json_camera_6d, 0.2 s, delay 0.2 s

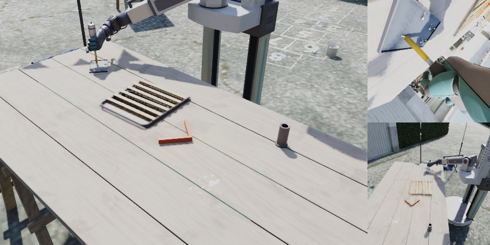R -532 -398 1906, -93 29 -20, 36 76 -55, 0, tips 36 65 102, 19 31 73, 5 29 74, -9 26 69, -21 27 69. Base. Camera 853, 1 -83 -56
{"arm": {"position": [-0.532, -0.398, 1.906], "rotation": [0.007, 0.584, 0.812, 0.357, 0.757, -0.548], "gripper": 0.000, "thumb": [0.036, 0.065, 0.102], "index": [0.019, 0.031, 0.073], "middle": [0.005, 0.029, 0.074], "ring": [-0.009, 0.026, 0.069], "little": [-0.021, 0.027, 0.069]}, "base": [0.000, 0.000, 0.000]}

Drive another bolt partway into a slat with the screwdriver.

{"arm": {"position": [-0.533, -0.394, 1.900], "rotation": [-0.101, 0.591, 0.801, 0.610, 0.673, -0.419], "gripper": 0.000, "thumb": [0.034, 0.069, 0.100], "index": [0.019, 0.031, 0.064], "middle": [0.006, 0.029, 0.074], "ring": [-0.009, 0.029, 0.052], "little": [-0.019, 0.029, 0.050]}, "base": [0.000, 0.000, 0.000]}
